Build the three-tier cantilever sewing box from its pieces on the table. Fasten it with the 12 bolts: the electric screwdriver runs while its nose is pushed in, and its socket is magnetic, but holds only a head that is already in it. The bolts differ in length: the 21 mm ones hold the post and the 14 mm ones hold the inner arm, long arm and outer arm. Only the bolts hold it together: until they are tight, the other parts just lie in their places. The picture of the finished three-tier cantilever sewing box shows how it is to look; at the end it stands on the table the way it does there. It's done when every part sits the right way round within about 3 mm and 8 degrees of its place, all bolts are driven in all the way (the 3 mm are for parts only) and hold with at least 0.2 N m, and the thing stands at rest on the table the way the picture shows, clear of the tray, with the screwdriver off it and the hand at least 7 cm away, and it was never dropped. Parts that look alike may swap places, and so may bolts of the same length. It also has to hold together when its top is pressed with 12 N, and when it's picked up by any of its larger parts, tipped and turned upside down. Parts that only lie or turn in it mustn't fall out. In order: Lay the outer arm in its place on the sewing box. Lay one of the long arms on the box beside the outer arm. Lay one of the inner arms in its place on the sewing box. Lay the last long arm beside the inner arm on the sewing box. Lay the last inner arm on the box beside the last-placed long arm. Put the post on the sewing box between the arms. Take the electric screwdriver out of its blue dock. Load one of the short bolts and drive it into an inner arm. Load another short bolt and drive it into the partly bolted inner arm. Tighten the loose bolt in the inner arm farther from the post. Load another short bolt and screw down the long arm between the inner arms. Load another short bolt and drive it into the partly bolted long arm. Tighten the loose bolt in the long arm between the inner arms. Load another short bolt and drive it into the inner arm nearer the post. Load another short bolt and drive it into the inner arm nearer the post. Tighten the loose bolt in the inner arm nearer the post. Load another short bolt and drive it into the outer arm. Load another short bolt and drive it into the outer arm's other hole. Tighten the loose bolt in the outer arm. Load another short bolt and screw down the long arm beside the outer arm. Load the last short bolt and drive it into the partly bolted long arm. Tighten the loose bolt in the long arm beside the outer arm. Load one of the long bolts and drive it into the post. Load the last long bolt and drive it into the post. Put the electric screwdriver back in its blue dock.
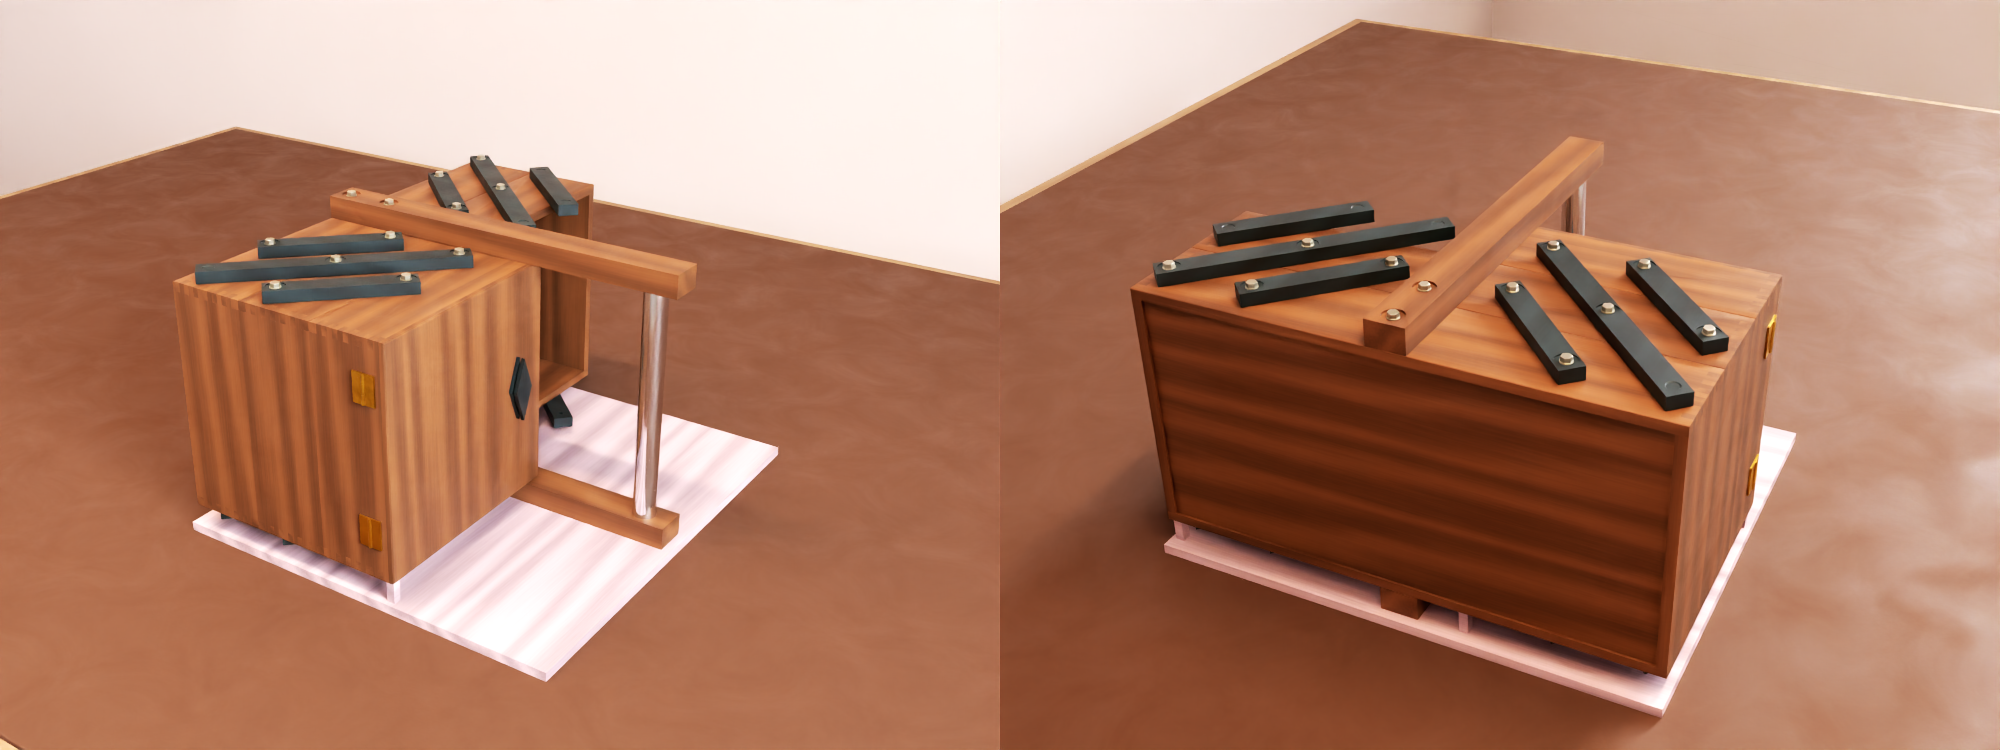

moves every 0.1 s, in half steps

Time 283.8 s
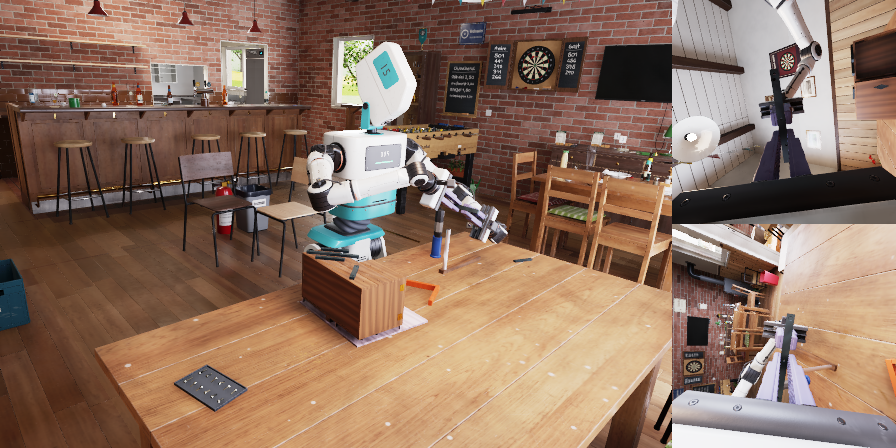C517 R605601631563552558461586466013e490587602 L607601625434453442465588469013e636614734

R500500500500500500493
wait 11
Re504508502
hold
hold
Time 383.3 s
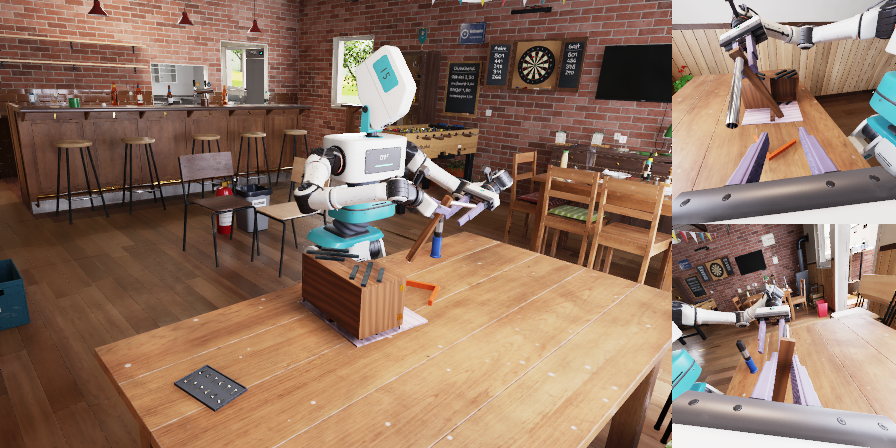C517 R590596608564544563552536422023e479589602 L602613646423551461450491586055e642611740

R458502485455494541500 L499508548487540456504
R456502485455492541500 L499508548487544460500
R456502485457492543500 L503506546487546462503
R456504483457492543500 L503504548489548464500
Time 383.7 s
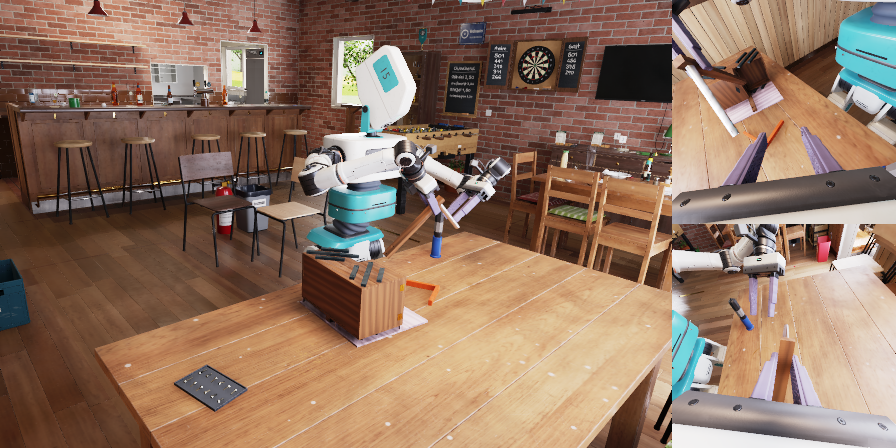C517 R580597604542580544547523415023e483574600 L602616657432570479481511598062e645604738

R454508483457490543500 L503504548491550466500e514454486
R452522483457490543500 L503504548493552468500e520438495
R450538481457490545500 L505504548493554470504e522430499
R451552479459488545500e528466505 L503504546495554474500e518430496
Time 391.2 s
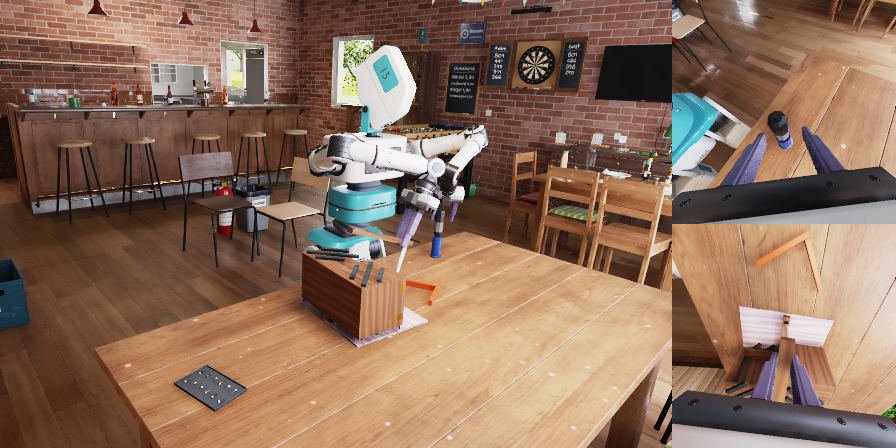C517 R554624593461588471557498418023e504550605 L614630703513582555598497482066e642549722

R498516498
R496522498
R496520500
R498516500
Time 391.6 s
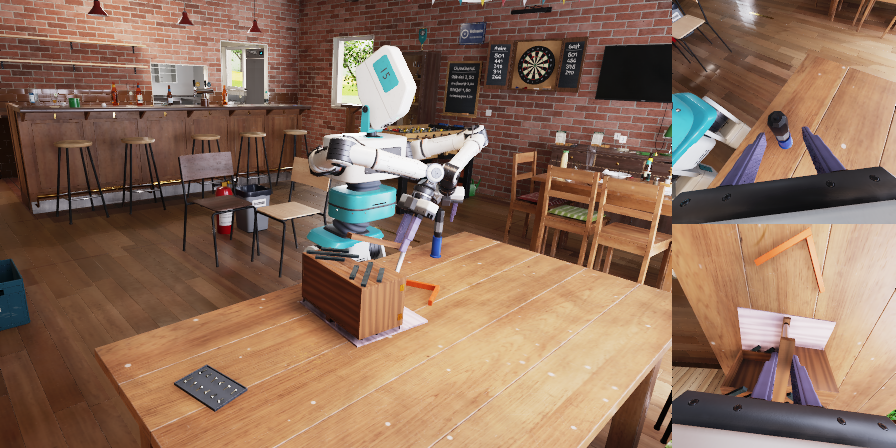C517 R553628593461587471557498418023e503552605 L614630702513582555598497482066e642549722

R500512500
R500510500
R500506500
R500506500
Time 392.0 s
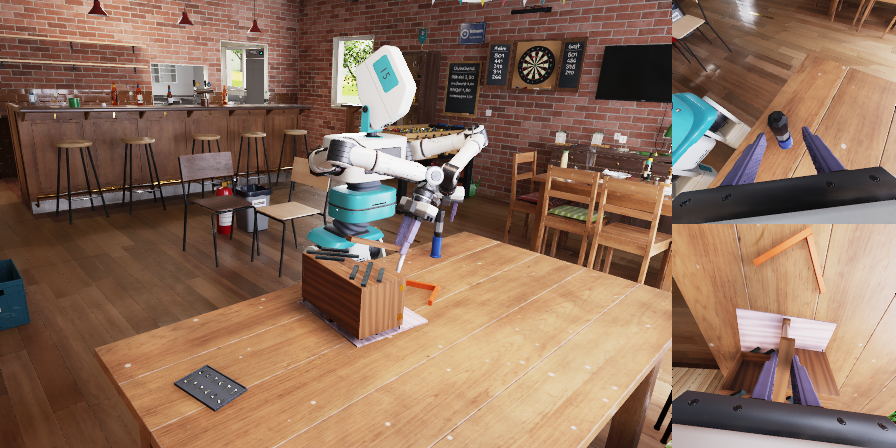C517 R553630593461587471557498418023e504553604 L614630703513582555598497482066e642549722

R502504502
R502504502
R502504502
R502504502500500500500
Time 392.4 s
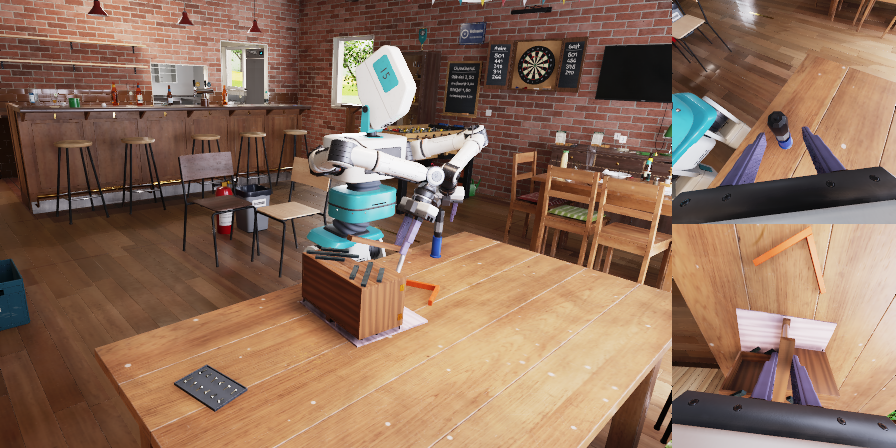C517 R554630593460587471557498418023e504553605 L614630703513582555598497482066e642549722

hold
hold
R502504500
hold
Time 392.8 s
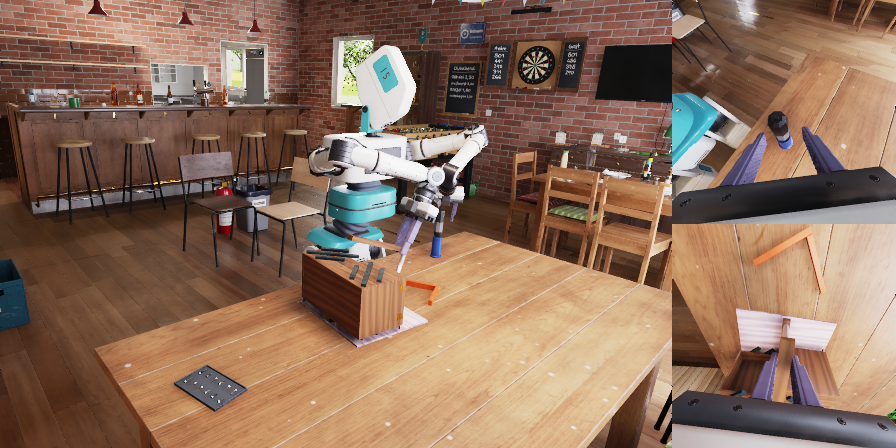C517 R554630593460587470557498418023e505553605 L614630703513582555598497482066e642549722

hold
Re490538488
R500504500502500498500
R496504496504502494500
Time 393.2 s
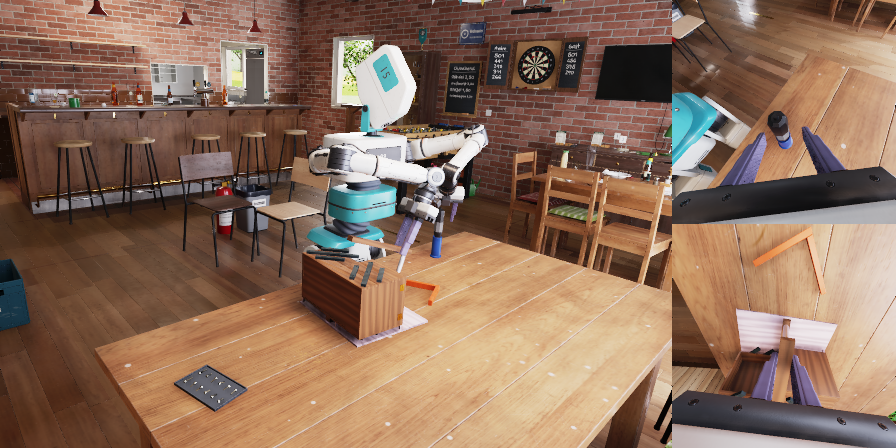C517 R554631593461587471557499418023e504558603 L614630702513582555598497482066e642549722

R492504496506502490500
R488504492508500488500
R482506488510500484500
R480506487512500484500
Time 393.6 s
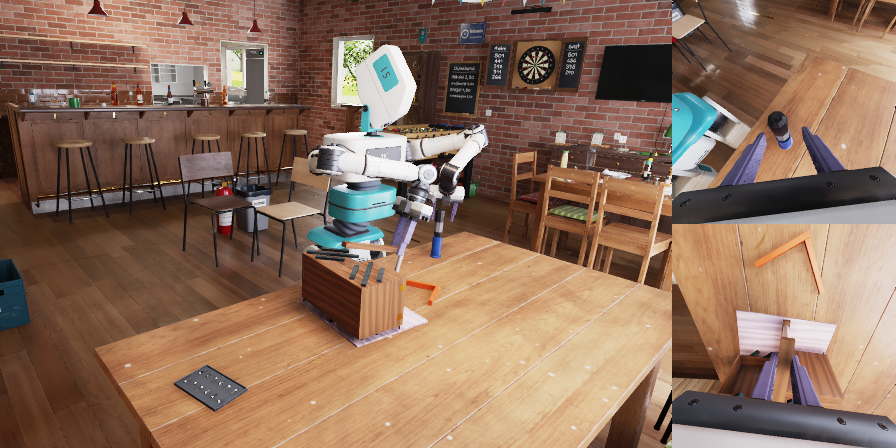C517 R550630591469592477556498417023e496558602 L614630703513582555598497482066e642549722

R480506487510500484500
R480508487510500486500
R480508487510500486500
R480508487510500486500
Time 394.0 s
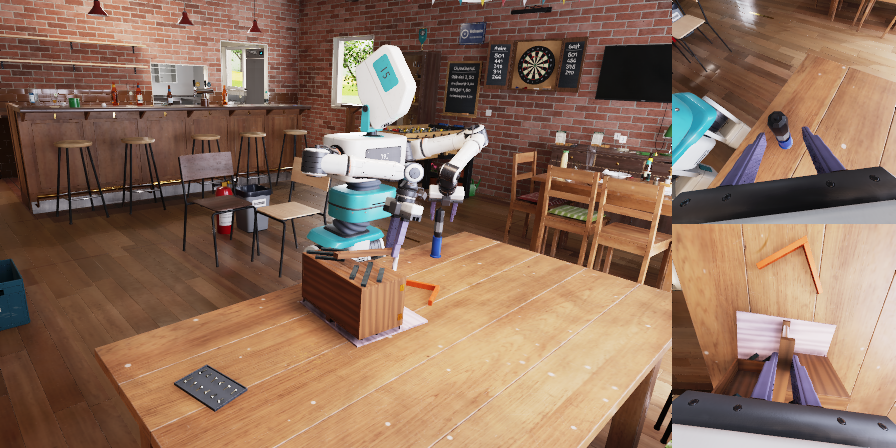C517 R546631588479597484556498417023e484560601 L614630703513582555598497482066e642549722

R482508488508500488500
R484506490506500490500
R488504492504500492500
R494506496
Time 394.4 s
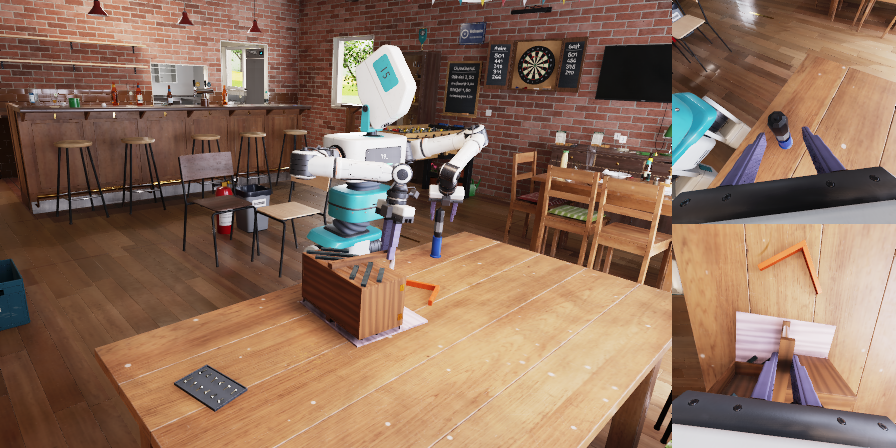C517 R543632586487599489556498417023e475562601 L614630703513582555598497482066e642549722

R498508498500500500500
hold
hold
R500510500
hold
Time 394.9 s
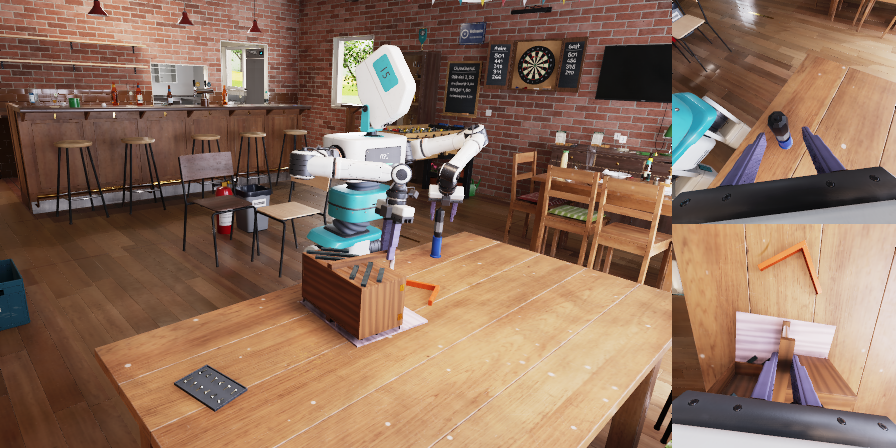C517 R543632586487599489556498417023e474562601 L614630703513582555598497482066e642549722

hold
hold
Re500548496
Le498496500
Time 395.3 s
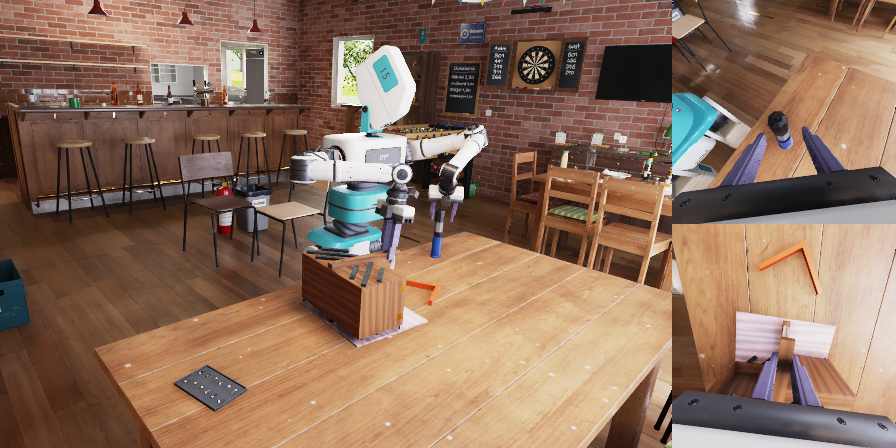C517 R543632586487599489556498417023e474566601 L614630703513582555598497482066e642549722

R498510498
R498510500500500500515
R498510500500500500504
R500510500500500502513
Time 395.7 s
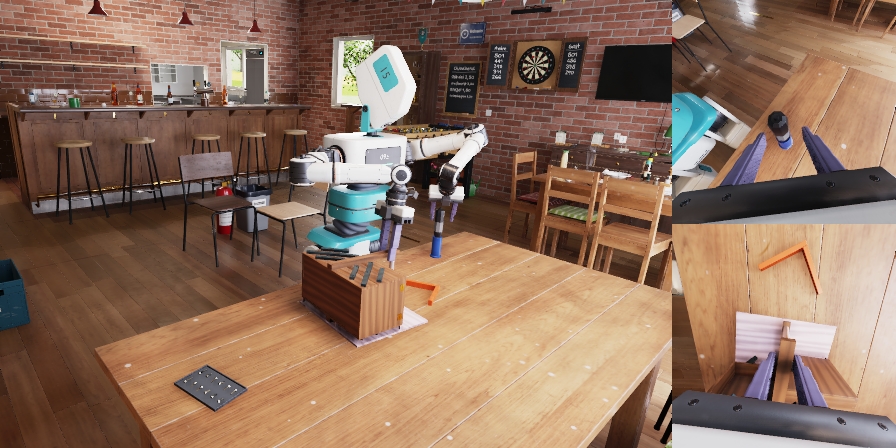C517 R543633586487599490556499417038e474568601 L614630703513582555598497482066e641548722

hold
hold
R500496500
R500494500
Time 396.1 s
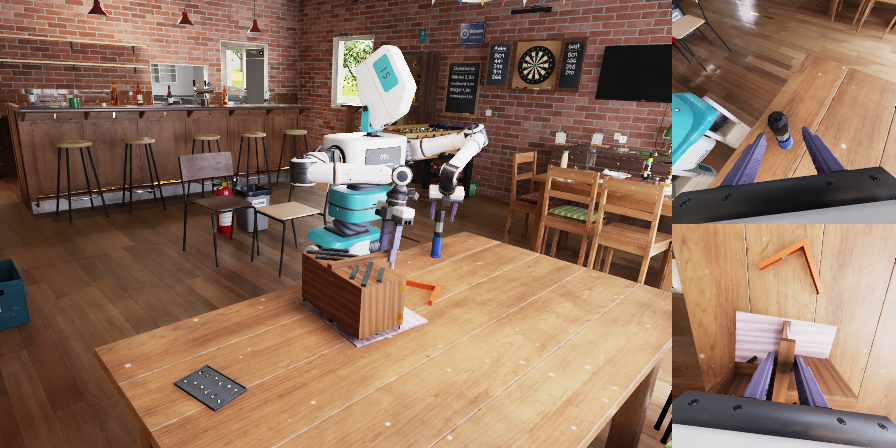C517 R543633586486599489556499417036e474568601 L614630703513582555598497482066e642548722

R500484500
R500472500
R500460500
R500450500
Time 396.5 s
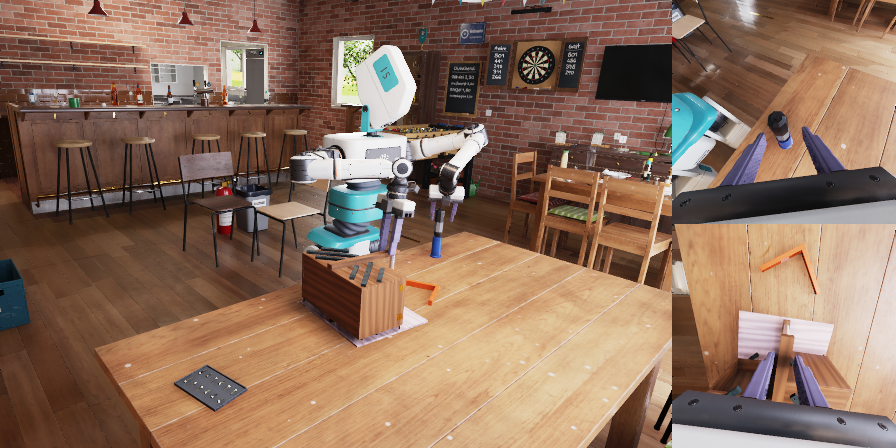C517 R543626586487599489556499417036e474566601 L614630703513582555598497482066e642548722

R502454500
R502466500
R500482500
hold
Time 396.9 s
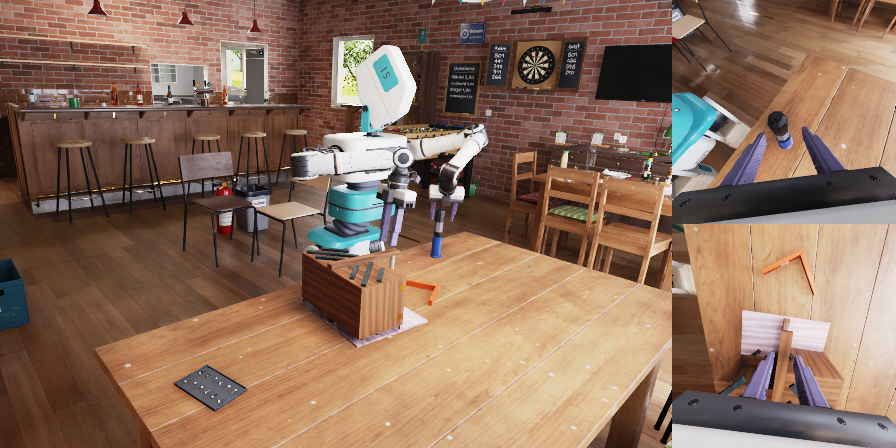C517 R543620586487599489556499417036e475563601 L614630703513582555598497482066e642548722

hold
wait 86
L500504504500502500500
L500512508500506500500
L502524516500510500500
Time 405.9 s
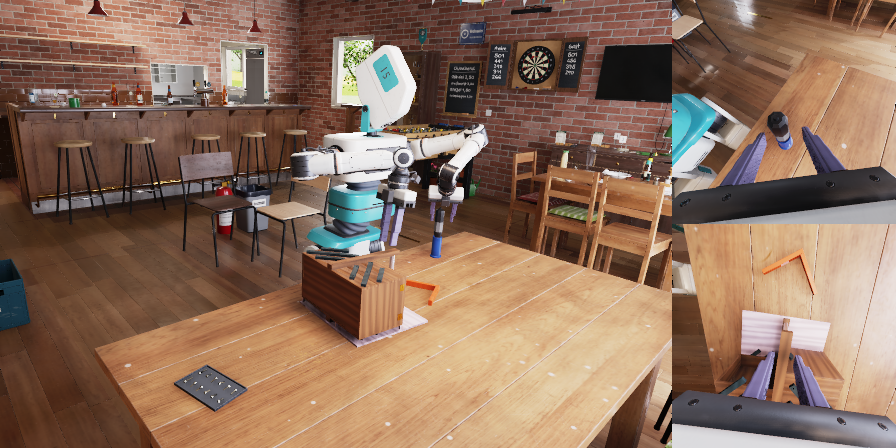C517 R543620586486599489556499417036e475563601 L614631703514582555598497480066e642549722

L501534524500514500500
L501540528500516500500
L501542528500516500500
L501536522500512502500
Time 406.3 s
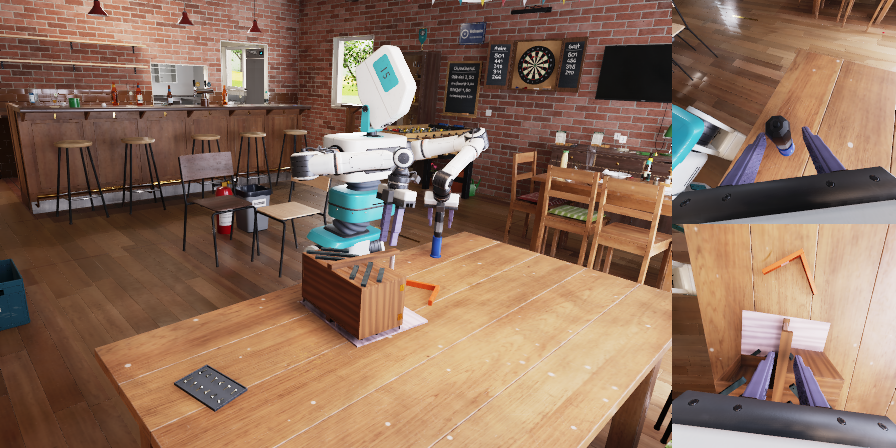C517 R543620586486599489556499417036e475563601 L615639708520582553595497469066e643552722

L502526518500506502487
L502516512500502500500
L500510508500500500460
L500504504500500500469
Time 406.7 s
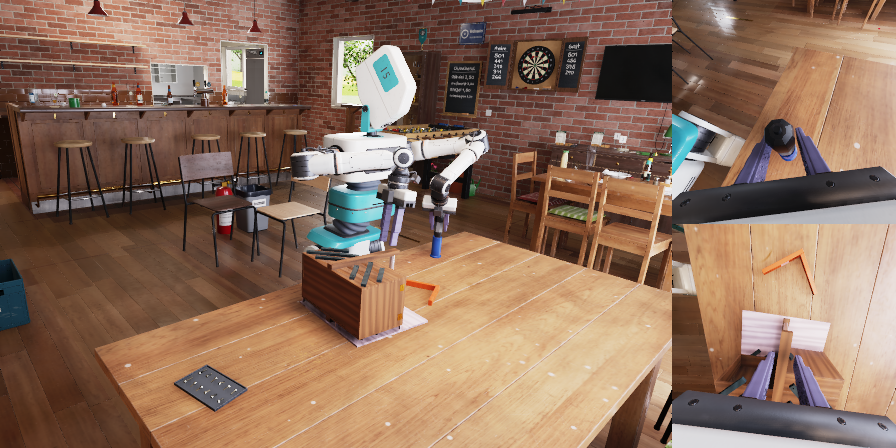C517 R543620586486599489556499417036e475563601 L615644711521582553594498466034e644555722

hold
hold
L500502502500500500490
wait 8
Le522570519
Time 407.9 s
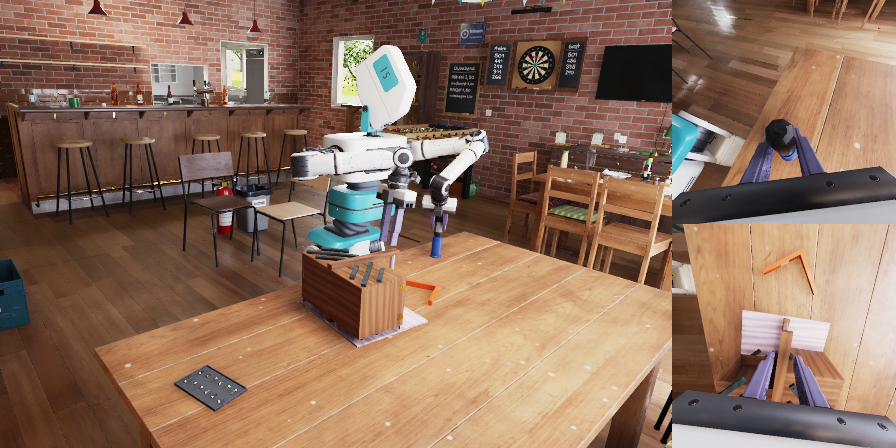C517 R543620586486599489556499417036e475563601 L615644711521583552594497466034e644554723

hold
hold
hold
hold
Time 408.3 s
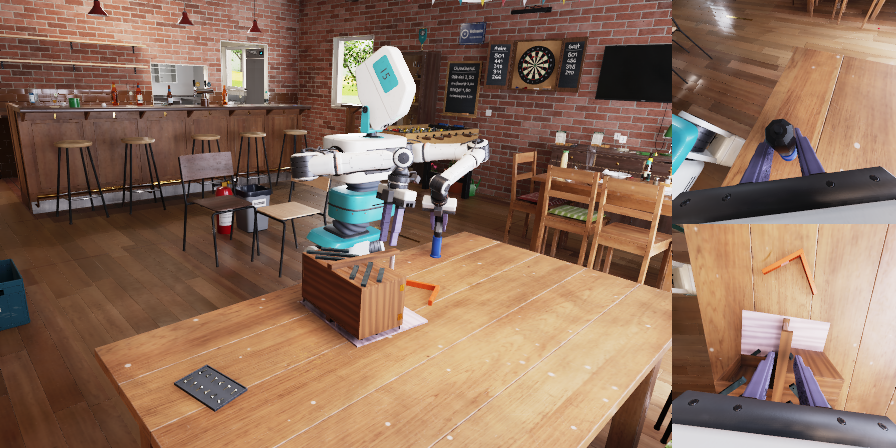C517 R543620586486599489556499417036e475563601 L615644711521583552594497466034e647563725

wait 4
L502500502
L502492502
L502480502
L502460502e494462502
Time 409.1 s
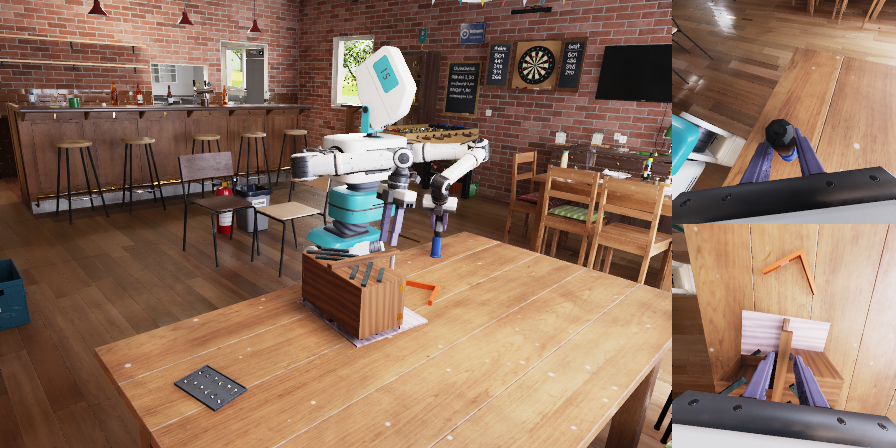C517 R543620586486599489556499417036e475564601 L615642712521582553594498466034e647562726

L500444498e490444504
L498432496e488436506
L498428500e484432510
L498426500
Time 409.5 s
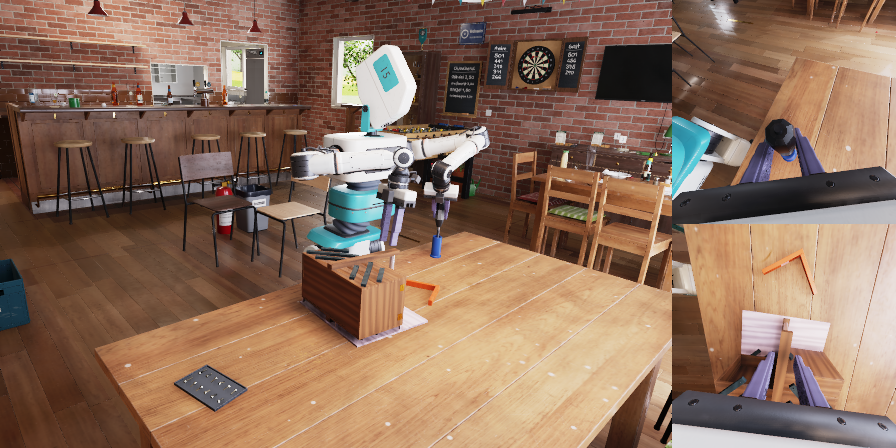C517 R544620586486599489556499417036e475563601 L615628711521583552594498466034e645549728

L500428500500498498500e481440520
L504434496496490498500e481438528
L510444490490480496500
L519456480486470494500
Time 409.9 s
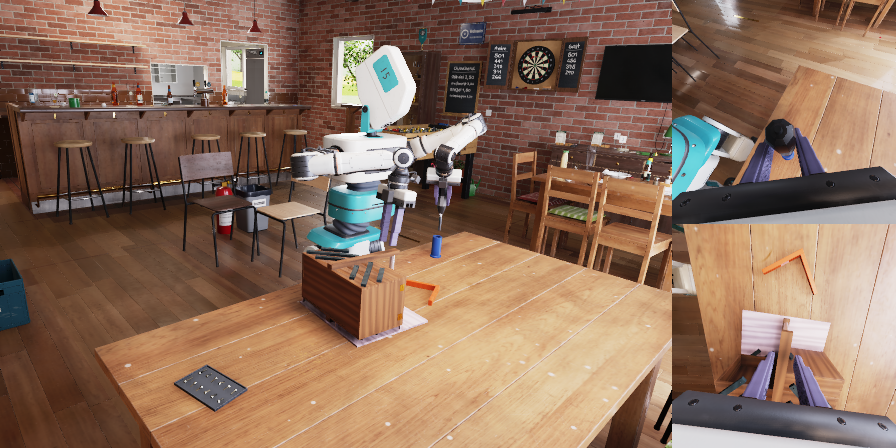C517 R543620586486599489556499417036e475563601 L616614711519584551596495473034e642537734

L525468473480460491500
L527474467478452491500
L529476463476446491500
L531478463478444493500e503492540
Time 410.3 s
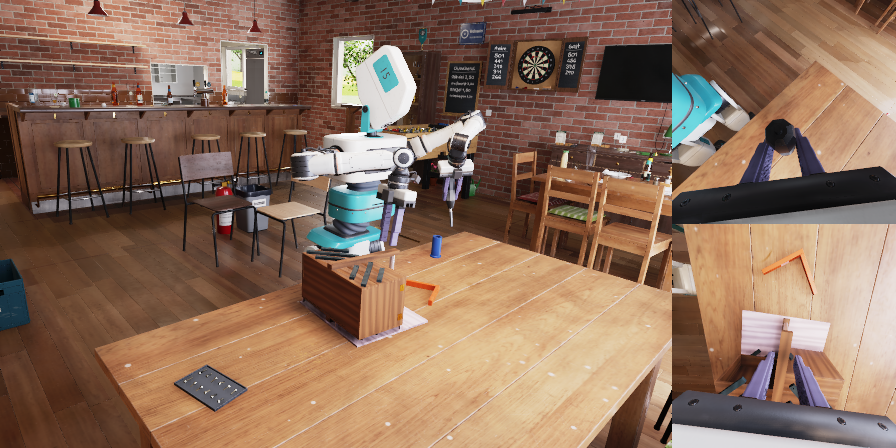C517 R543620586486599489556499417036e475563601 L621609705507591541599488510034e643535743

L531478463480444495500
L531476461482444498500
L531474459482444500500
L533474461484442502500
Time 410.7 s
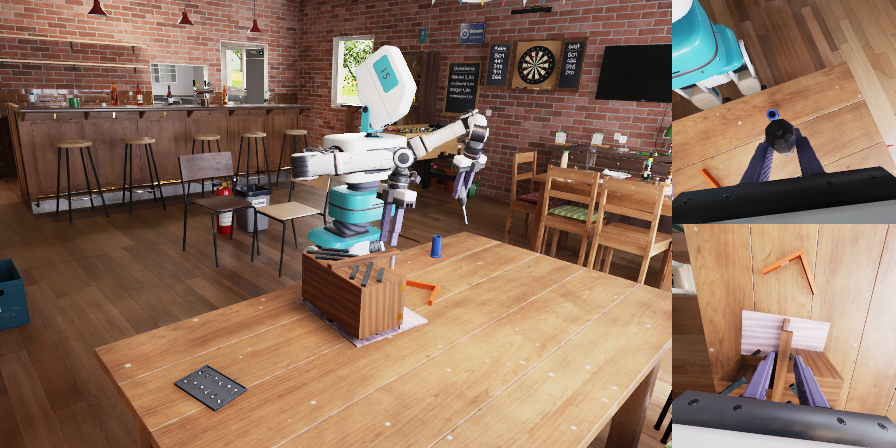C517 R543620586486599489556499417036e475563601 L626604698494596528585490552034e644535750

L533474463486442504500
L531476461488442506500
L531478461492442506500
L531478463494442510500
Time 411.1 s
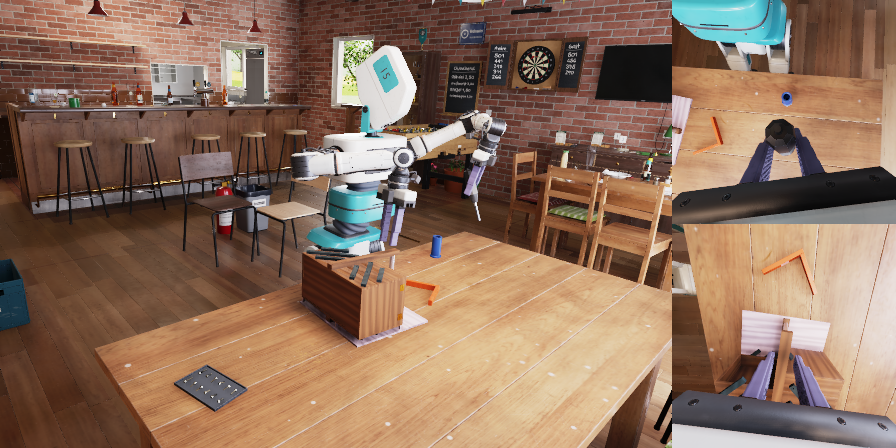C517 R543620586486599489556499417036e475563601 L631600690480597514554499584034e645536753

L531476465494442512500
L531474465494442514500
L531472463496442516500
L531474461498444518500
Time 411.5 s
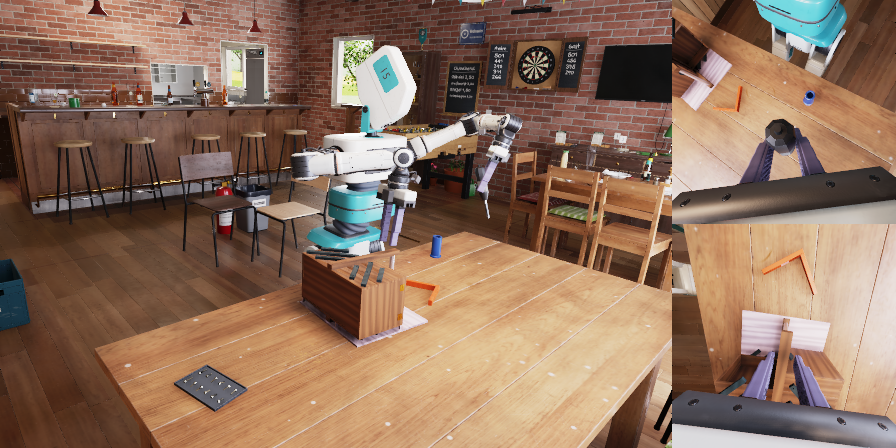C517 R543620586486599489556499417036e475563601 L636595682467594498512506599034e646538754

L531474463499444520500
L531474463501446522500
L531474465501448524500
L529476469503454522500
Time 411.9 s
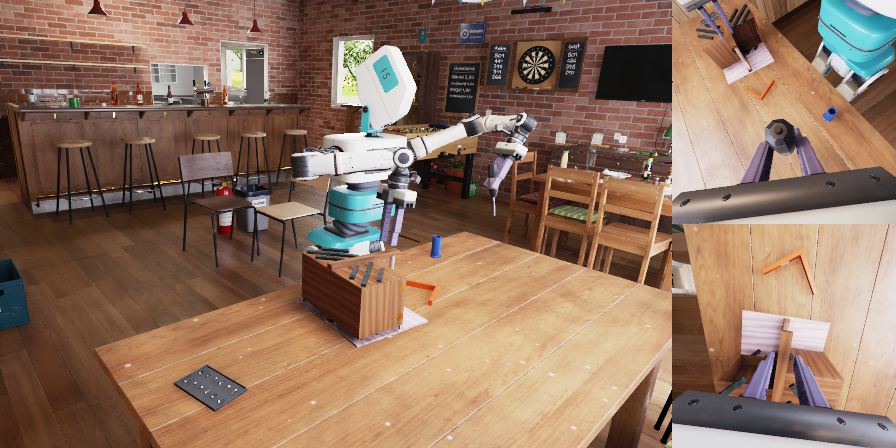C517 R543620586486599489556499417036e475563601 L642589672455588482470504595034e647540753

L525478477503462520500e500500492
L516484482502476514500
L510490490500486508500
L504496496
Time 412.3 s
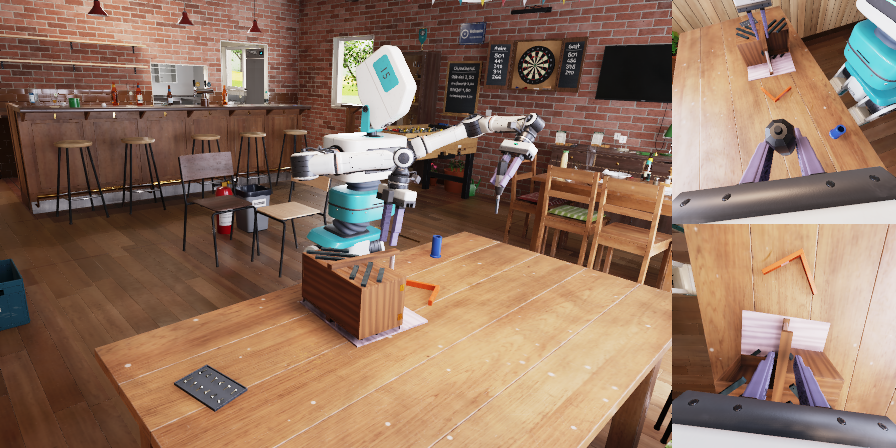C517 R543620586486599489556499417036e475563601 L645585667450582474451497587034e647540751

L502496500500498500500
hold
hold
hold
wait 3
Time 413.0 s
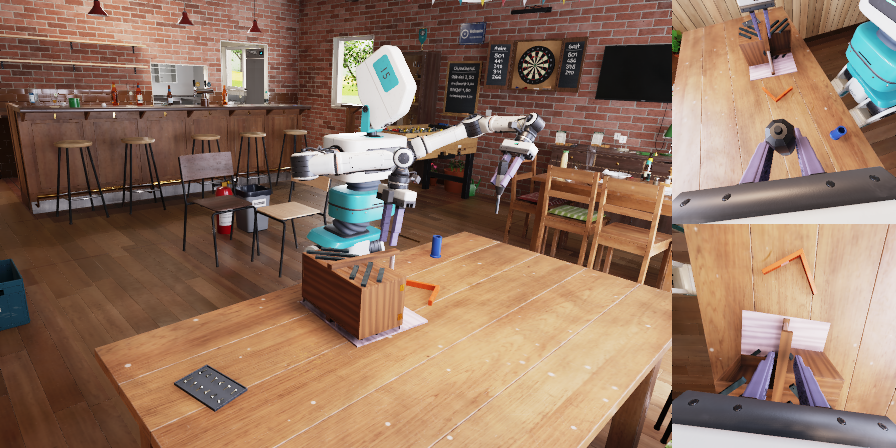C517 R543620586486599489556499417036e475563601 L646585667450582474450497587034e647540751

R496500500 L498498498 B498500496
R490500500500502500500 L494498490500502500500 B494500489
R478500497500504498500 L488496482500504500500 B490500481
R468498497500506498500 L483496476500506500500 B486500473
